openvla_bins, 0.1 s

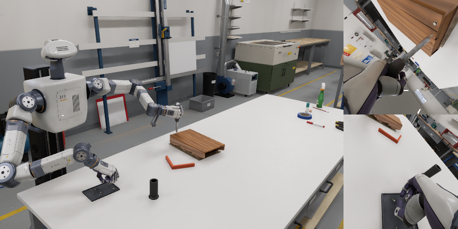R -301 331 1435, 1 91 41, 98 -9 17, 1, tips 17 35 106, 18 58 108, 6 43 74, -10 40 66, -21 39 59. L 60 -18 1942, 48 -20 85, -85 -35 39, 0, tips 35 -64 103, 20 -39 67, 6 -37 67, -9 -31 65, -21 -29 64. Base. Camera 815, 3 -94 -33

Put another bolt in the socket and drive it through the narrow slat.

128 128 128 128 128 128 2 128 128 128 128 128 128 128 128 128 128 128 128 128 128 128 128 128 128 128 128 128 0 128 128 128 128 128 128 128 128 128 128 128 128 128 128 128 128 128 128
